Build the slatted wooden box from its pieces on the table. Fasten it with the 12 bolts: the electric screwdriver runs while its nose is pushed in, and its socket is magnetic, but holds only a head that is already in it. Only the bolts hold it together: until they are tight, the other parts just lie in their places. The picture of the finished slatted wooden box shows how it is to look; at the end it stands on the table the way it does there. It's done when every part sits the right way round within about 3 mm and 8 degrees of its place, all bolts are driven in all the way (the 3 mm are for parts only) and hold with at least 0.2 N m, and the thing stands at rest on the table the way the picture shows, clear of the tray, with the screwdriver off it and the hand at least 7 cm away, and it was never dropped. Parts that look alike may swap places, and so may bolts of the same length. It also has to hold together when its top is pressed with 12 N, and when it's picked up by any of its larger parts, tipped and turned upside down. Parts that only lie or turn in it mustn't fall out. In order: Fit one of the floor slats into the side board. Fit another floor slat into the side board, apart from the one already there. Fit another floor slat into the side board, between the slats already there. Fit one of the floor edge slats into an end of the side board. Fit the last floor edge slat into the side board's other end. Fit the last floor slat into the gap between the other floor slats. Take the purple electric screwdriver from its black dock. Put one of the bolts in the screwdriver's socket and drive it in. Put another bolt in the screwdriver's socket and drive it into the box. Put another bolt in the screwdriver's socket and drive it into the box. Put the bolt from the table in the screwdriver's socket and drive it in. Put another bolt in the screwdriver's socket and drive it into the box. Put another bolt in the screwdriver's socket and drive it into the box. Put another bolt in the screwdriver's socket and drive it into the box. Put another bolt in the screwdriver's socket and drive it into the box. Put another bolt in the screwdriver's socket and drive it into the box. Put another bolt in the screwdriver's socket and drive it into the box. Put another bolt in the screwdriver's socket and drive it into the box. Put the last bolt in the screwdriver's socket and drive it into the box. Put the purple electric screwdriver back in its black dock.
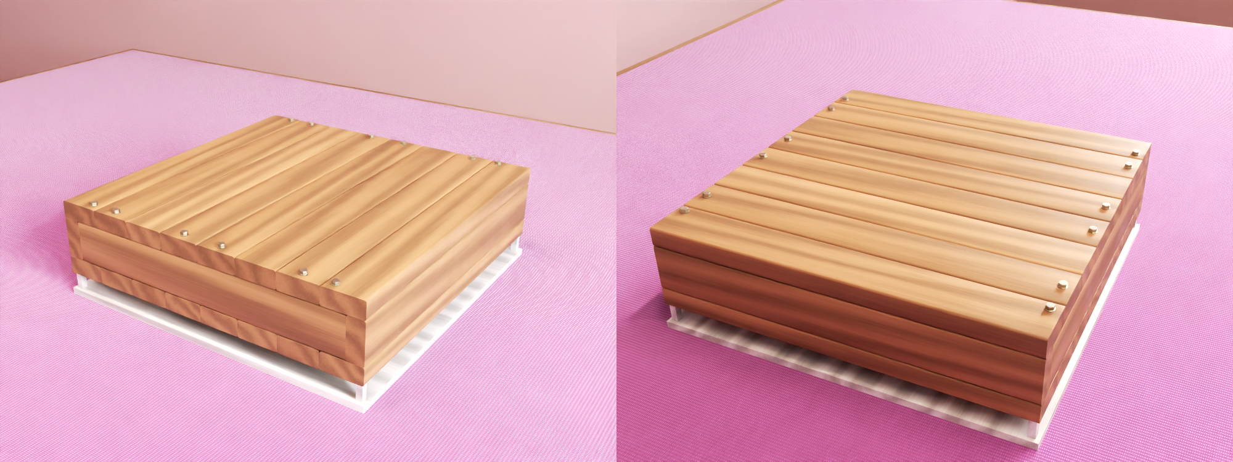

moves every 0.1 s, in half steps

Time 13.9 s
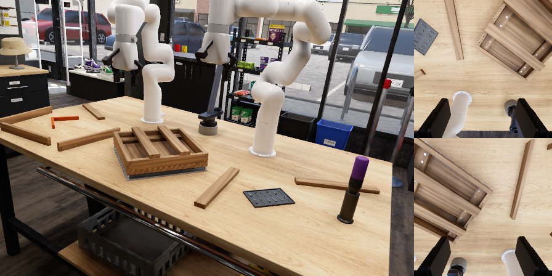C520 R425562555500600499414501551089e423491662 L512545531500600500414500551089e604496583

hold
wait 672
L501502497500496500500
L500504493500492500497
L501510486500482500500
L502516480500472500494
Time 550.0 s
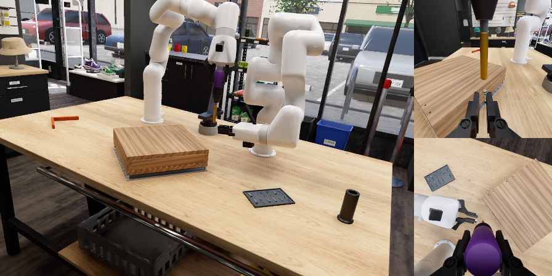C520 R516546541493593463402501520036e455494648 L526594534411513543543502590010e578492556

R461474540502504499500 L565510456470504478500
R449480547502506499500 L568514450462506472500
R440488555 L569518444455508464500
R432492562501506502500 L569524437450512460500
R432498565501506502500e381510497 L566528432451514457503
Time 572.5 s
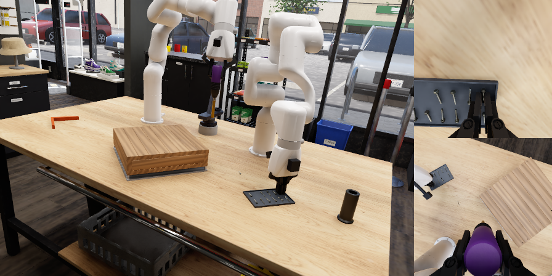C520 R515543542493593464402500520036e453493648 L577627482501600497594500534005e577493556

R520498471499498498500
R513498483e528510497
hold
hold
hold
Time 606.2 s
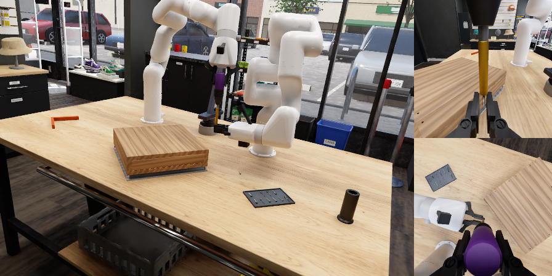C520 R518549539494593463402502520036e459495648 L521594537410509543544500590010e578493555

R489482509 L530502480495500496500
R483474518500502500500 L541504471487500489500
R471470529500504500500 L550504455478502483500
R459474541500504500500 L553510442468504475500
R451478551500504500500 L553516433460506468500
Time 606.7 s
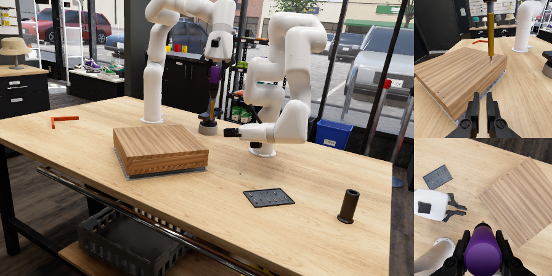C520 R512543545493593463402501522036e448492649 L532595527413525542545509589010e579492560

R442486559502506499500 L551520422454508463500
R435494563503506501500e370504483 L546524414450512460503
R431502563501506502500 L544528407451516457500
R430510561501506502500 L544532403452518456500
R431514563501506502500 L544532403453520454495
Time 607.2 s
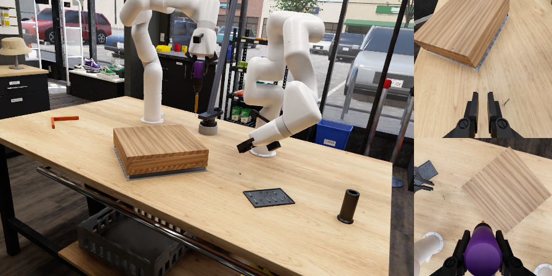C520 R495543560491593464404501527036e416493647 L544602505433568530561526575013e578491567

R430520561503506501500 L541534410455520453500
R435530566503506501500e413534518 L537530407456524452500
R445534559500506500500 L532528406461524451500
R454538551 L527524402463526450500
R464538541501504502500 L524526408465526451500
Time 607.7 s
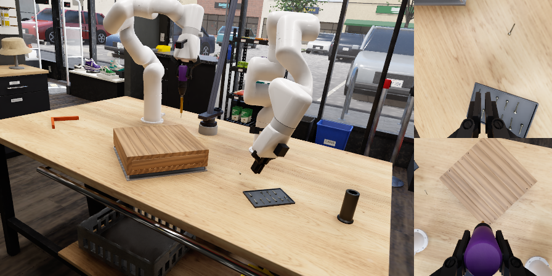C520 R479551575490593464405502531036e395502652 L554609480473596510584519551006e576491561

R474534527 L522522421471522457500
R485528518 L517520436477520462500
R491520508 L516514453483514473500
R495510503 L509510473490510483500
L505506485494506490500
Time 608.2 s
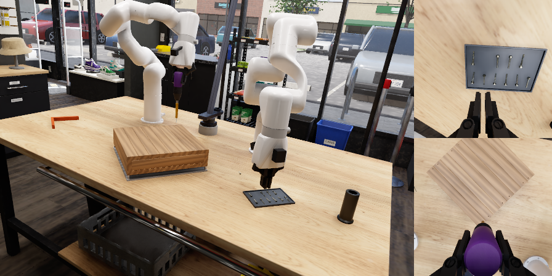C520 R475558579489593465405501532036e391505654 L559613465501600494594501535006e574493553

R501500502500502500500
hold
hold
hold
hold
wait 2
